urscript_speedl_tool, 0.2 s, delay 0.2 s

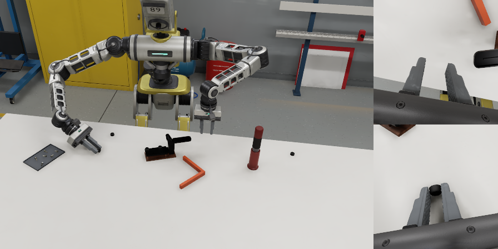R -377 1039 1232, 78 53 -33, -39 0 -92, 18. L 109 943 1253, 0 100 0, -99 0 11, 32. Base. Camera 1055, 1 59 81, 100 -2 0

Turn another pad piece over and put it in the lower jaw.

speedl(in_tool([0.022, 0.000, -0.014, 0.00, 0.00, 0.00]), a=5) # right
rq_move(234) # right
speedl(in_tool([0.000, 0.000, 0.000, 0.00, 0.00, 0.00]), a=5) # left
rq_move(181) # left
set_base([0.000, 0.000, 0.00])
